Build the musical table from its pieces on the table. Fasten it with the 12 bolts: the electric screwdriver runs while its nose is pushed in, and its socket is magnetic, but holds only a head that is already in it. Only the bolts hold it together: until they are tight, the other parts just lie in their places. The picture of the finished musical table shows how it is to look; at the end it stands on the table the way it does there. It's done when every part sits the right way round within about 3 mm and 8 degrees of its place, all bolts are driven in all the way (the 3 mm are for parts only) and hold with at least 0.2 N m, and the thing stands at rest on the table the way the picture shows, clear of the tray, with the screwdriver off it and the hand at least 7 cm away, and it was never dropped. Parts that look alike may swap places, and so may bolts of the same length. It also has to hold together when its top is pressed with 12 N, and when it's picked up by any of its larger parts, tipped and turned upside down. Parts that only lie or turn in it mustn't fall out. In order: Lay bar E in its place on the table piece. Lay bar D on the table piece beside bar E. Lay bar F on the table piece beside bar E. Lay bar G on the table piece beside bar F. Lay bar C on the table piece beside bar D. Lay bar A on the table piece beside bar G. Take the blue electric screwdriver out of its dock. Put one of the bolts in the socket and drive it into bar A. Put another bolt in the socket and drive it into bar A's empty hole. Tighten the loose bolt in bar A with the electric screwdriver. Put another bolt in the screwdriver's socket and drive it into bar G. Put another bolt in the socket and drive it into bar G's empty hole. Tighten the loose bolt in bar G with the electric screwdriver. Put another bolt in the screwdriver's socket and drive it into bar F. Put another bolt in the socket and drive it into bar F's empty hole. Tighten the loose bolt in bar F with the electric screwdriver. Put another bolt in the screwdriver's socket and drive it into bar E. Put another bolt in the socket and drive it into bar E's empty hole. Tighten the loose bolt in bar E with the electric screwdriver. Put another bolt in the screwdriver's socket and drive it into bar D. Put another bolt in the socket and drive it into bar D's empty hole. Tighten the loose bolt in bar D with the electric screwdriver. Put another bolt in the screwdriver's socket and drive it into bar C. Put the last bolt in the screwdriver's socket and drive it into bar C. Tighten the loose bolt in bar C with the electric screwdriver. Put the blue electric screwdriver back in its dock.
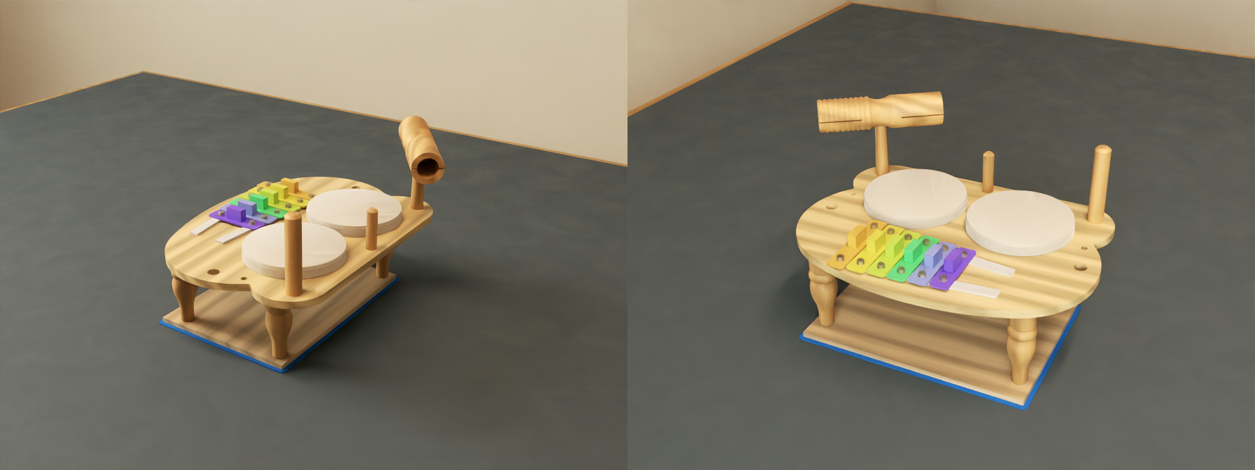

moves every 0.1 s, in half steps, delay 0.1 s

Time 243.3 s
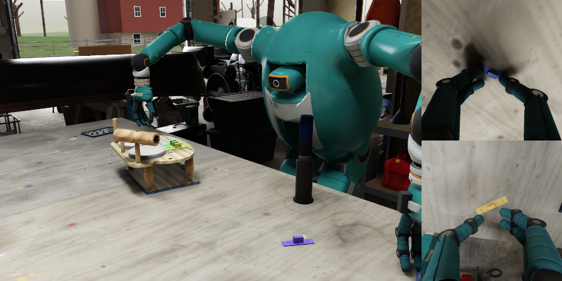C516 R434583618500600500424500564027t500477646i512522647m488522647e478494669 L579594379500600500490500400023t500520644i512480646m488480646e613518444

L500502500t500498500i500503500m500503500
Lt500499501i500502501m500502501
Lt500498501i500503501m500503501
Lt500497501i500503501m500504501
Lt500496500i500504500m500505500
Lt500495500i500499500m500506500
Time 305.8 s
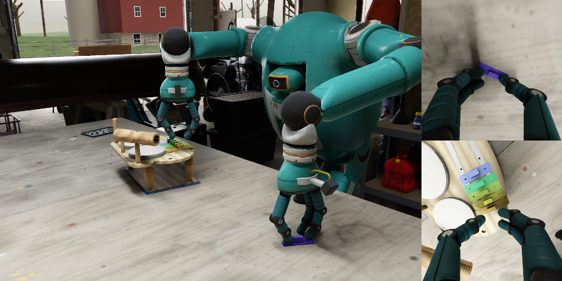C516 R478564493499600499600501507021t500480645i512519646m488519647e475510568 L538594412500600499412500452022t500520646i512481647m488480647e603517444

Lt500495500i500505500m500505500
Lt500495500i500505500m500505500
Lt500495500i500505500m500505500
Lt500495500i500505500m500505500
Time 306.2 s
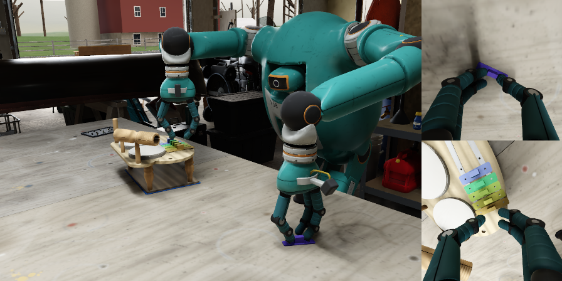C516 R478564493499600499600501507021t500480645i512519646m488519647e475510568 L538594412500600499412500452013t500516646i512485647m488486647e603517444

L500502500t500500499i500501500m500505500
Lm500505500
Lm500505500
Lm500505500
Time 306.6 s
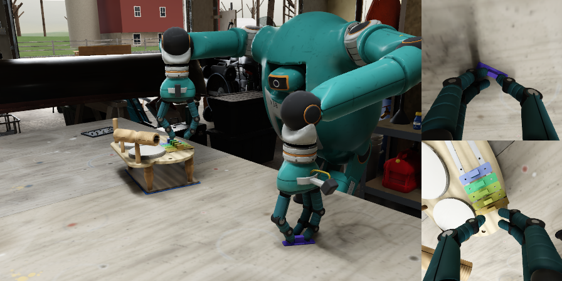C516 R478564493499600499600501507021t500480645i512519646m488519647e475510568 L538594412500600499412500452011t500516645i512485647m488491647e603517444

Li500502499m500501499
Lt500495499i500505499m500502499
Li500505498m500501498
hold
Li500505498m500501499
Lm500501500
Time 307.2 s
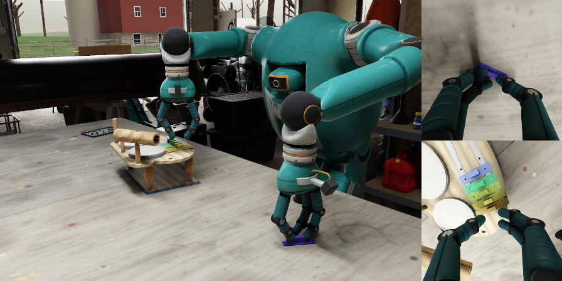C516 R478564493499600499600501507021t500480645i512519646m488519647e475510568 L538594412500600499412500452007t500515645i512486647m488495645e603517444

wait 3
Lt500496498
hold
hold
R498500502 L500498500i500505499
R498500509 L500490500
R496502521 L498480502t500496499
R491500538 L490464512500498500500i500506498
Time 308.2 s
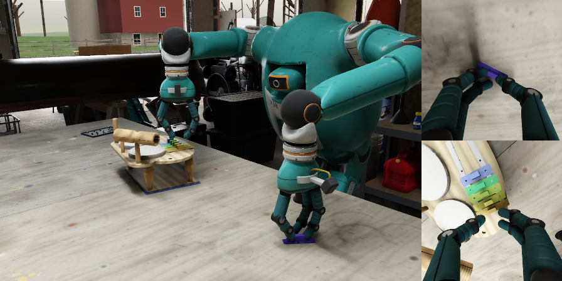C516 R477564495499600499600501508021t500480645i512519646m488519647e473511570 L538592412500600500412500452007t500515645i512485647m488495645e604516444

R486500554 L478452525500496500500
R482500563 L462452546500494500500
R480502565 L452460565500492500500
R480500563 L448466578500492500500
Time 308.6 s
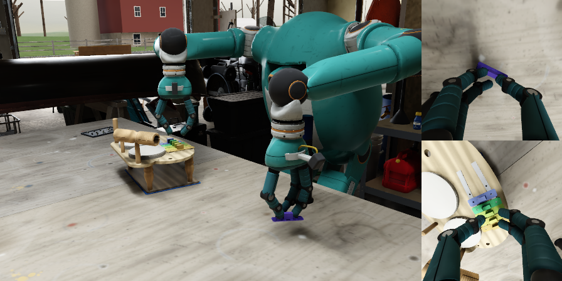C516 R474564508499600499600501507021t500480645i512519646m488519647e466511583 L531582421500600499415499448007t500515645i512486647m488495645e601513444

R481500561 L447468582502494500500
R482502563 L445470584502494500500
R480504565 L443470583500492500500
R480502563 L443470583500492500500
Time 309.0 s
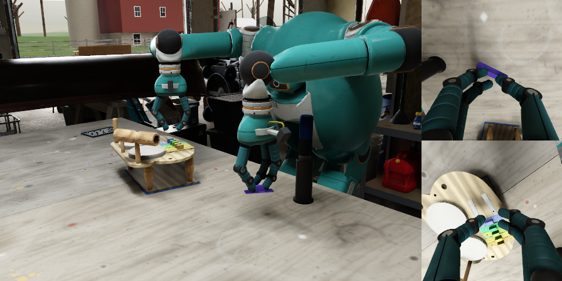C516 R470564522499600499600501507021t500480645i512519646m488519647e461512597 L519575440500600499418499443007t500515645i512486647m488495645e593511445

R481500561 L443470581502494500500
R482500563 L444470578502494500500
R482500563 L446472580500492500500e443486519
R480502565 L449470581500492500500
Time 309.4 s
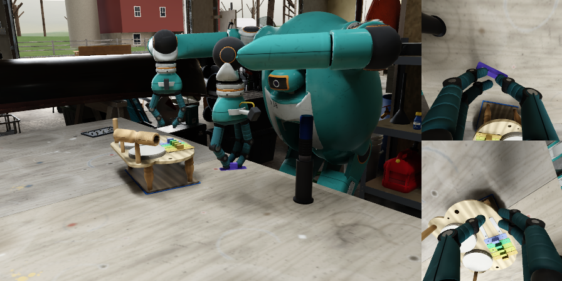C516 R466564536499600499600501507021t500480645i512519646m488519647e458511611 L507569457500600500421500439007t500515645i512486647m488495645e581509449

R478502565 L449470581502494500500
R478500563 L443478583502494500500
R479498561 L439488583500492500500
R479498559 L439496583500492500500
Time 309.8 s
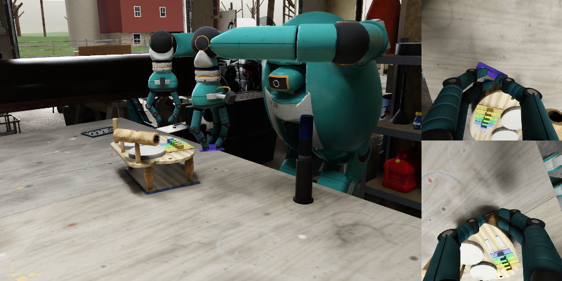C516 R461564550499600499600501507021t500480645i512519646m488519647e458509625 L494564476500600500424500435007t500515645i512486647m488495645e566508456

R479498559 L441500581500494500500
R479500561 L441500581500494500500
R482500565 L441498585500494502500
R484498564 L442498587500494502500
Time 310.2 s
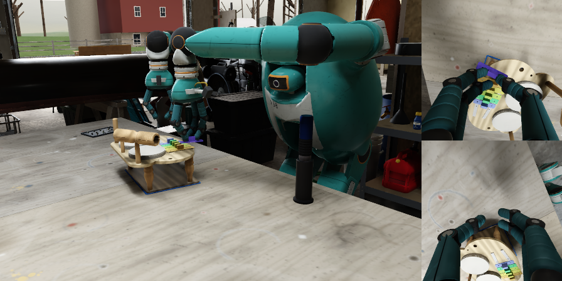C516 R457564564499600499600501508021t500480645i512519646m488519647e461507639 L481564494500600500428501431007t500514645i512486647m488495645e552508469

R486496562 L441500585500492500500
R486498564 L445502584500492500500
R484500564 L450504579498494502500
R484500562 L463512558498496502500
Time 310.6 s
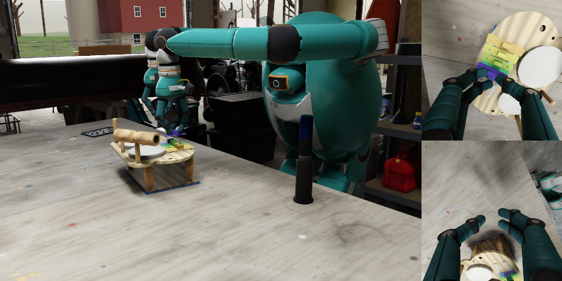C516 R453564579499600499600501508021t500480645i512519646m488519647e466502652 L468565515500600500432500427007t500514645i512486647m488495645e539508486

R486498554 L476518535
R489498539 L489518514500498500500i500507498
R491498524 L496514503
R494500511
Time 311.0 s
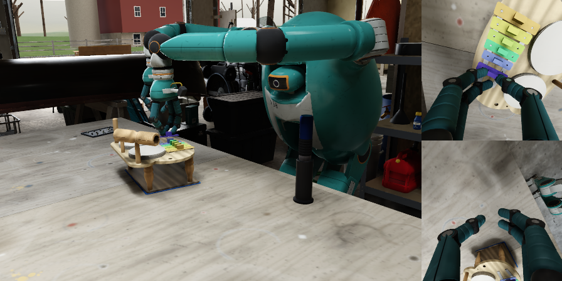C516 R451563587499600499600501508021t500480645i512519646m488519647e470498659 L466568517501600500433500426007t500515645i512486647m488495645e536510492

Li500506498
hold
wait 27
L500502500
L500504498500496500500
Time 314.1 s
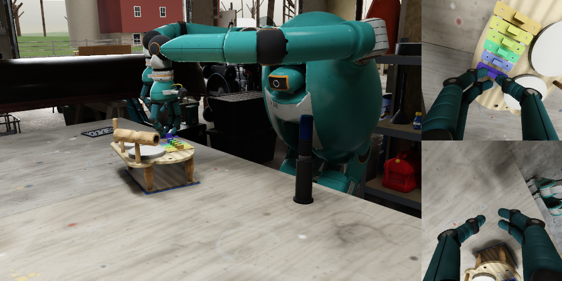C516 R451563587499600499600501508021t500480645i512519646m488519647e470498659 L466568517500600500433500426007t500515645i512486647m488495645e536510491

L500506498500494500500
L500510498500494500500
L500510498500494500500
L500508498
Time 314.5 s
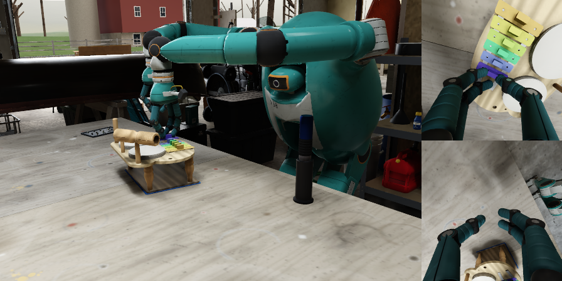C516 R451563587499600500600501508021t500480645i512519646m488519647e470498659 L466570517500600500436500423007t500515645i512486647m488495645e536511491

hold
L500502500
L498500500
hold
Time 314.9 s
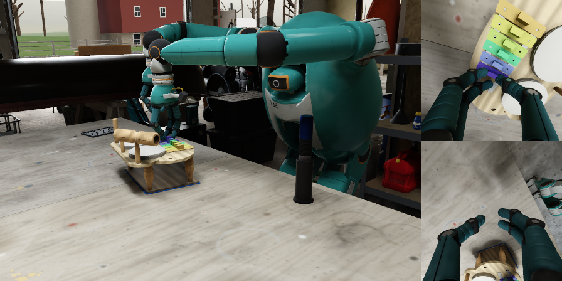C516 R451563587499600499600501508021t500480645i512519646m488519647e470498659 L466571517500600500436500423007t500515645i512486647m488495645e536511492

hold
L500500500
Lt500497499
Li500507497
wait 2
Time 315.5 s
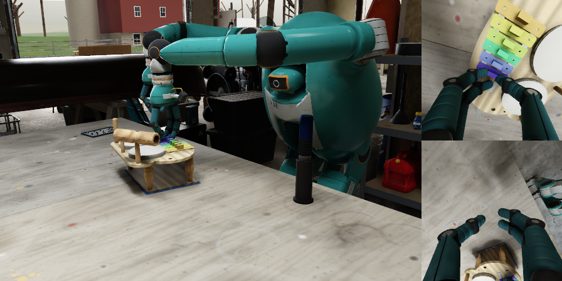C516 R451563587499600499600501508021t500480645i512519646m488519647e470498659 L466571517500600500436500423007t500515645i512486647m488495645e536511492

Li500506498
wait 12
Lt500496499
hold
hold
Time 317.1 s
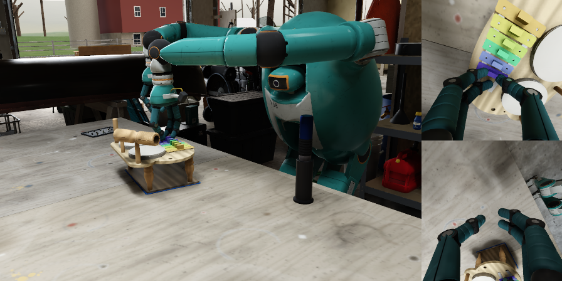C516 R451563587499600499600501508021t500480645i512519646m488519647e470498659 L466571517500600500436500423007t500515645i512486647m488495645e536511492

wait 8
L502502500
Lt500498499i500503499
L500502500t500499500i500501500
Lt500501500i500499500m500498500
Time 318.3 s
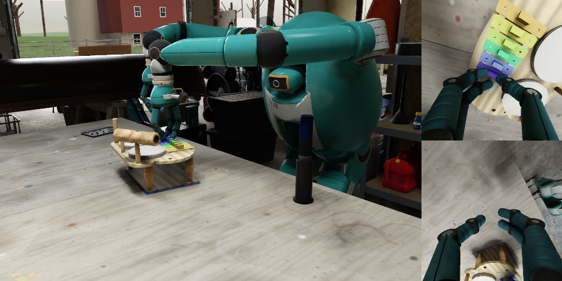C516 R451563587499600499600501508021t500480645i512519646m488519647e470498659 L466571517500600500436500423007t500515646i512486647m488495645e536511491

Lt500503500i500497500m500496500
Lt500506500i500494500m500494500
Lm500489501
Lt500503500m500490501
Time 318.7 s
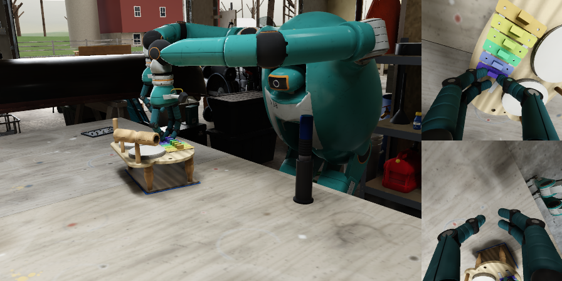C516 R451563587499600500600501508021t500480645i512519646m488519647e470498659 L466571517500600500436500423014t500519645i512483647m488491645e536511492

Lm500492501
hold
L500496500
L500492498m500499501
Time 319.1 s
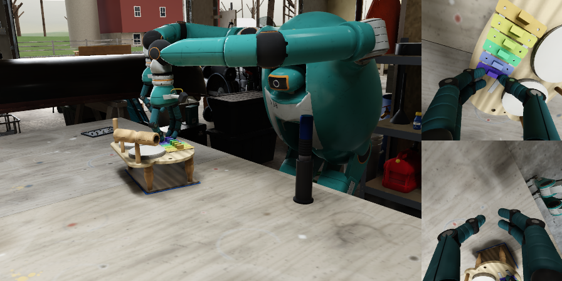C516 R451563587499600500600501508021t500480645i512519646m488519647e470498659 L466571517500600500436500423022t500520646i512481647m488482646e536511492

L500484498
L500476500
L498474502
L498478500
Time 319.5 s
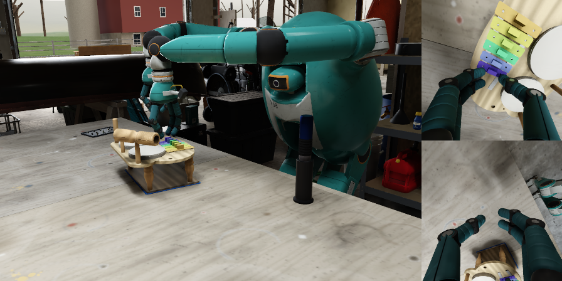C516 R451563587499600499600501508021t500480645i512519646m488519647e470498659 L466567517500600500436500423022t500520646i512481647m488481647e536509492

L500484500
L502490500
hold
hold
